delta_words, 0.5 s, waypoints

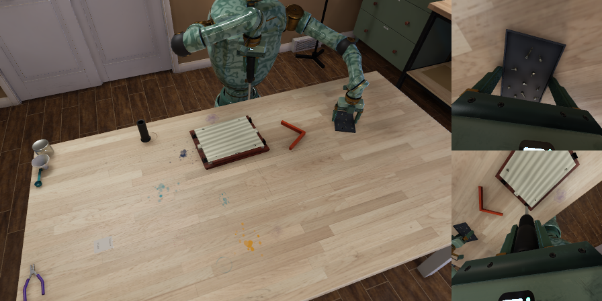R 93 706 1085, 0 100 0, -98 0 20, 33. L 576 1017 1112, 0 100 0, 99 0 -17, 96. Base. Camera 1030, -1 74 67, 100 1 0

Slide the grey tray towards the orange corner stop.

R left 1 up 1 close 33 L left 38 up 2 away 9 tipaway 0 close 10 B500500500
